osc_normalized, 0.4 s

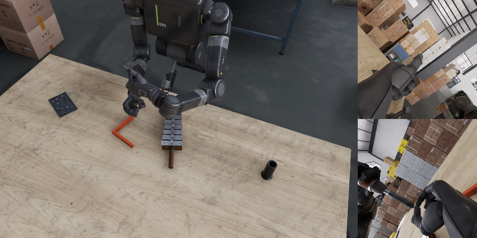R 480 39 147, 38 90 21, 92 -39 3, 0, tips 17 38 106, 19 52 108, 7 45 65, -10 42 57, -21 41 52. L 426 7 328, -81 -58 9, -58 81 -9, 0, tips 65 -95 79, 22 -39 73, 5 -35 68, -11 -34 67, -30 -50 75. Base. Camera 1167 517 1083, -58 -25 -77, -40 91 1

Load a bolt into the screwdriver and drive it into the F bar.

[0.000, 0.007, -0.042, 0.004, 0.001, 0.378, 1.00, 0.000, 0.000, 0.000, 0.000, 0.000, 0.000, 0.000, 0.000, 0.000, 0.000, 0.000, 0.000, 0.000, 0.000, 0.000, 0.001, -0.003, -0.001, 0.000, 0.000, 0.000, 1.00, 0.000, 0.000, 0.000, 0.000, 0.000, 0.000, 0.001, 0.006, 0.000, 0.000, 0.000, 0.000, 0.000, 0.000, 0.000, 0.000, 0.000, 0.000]
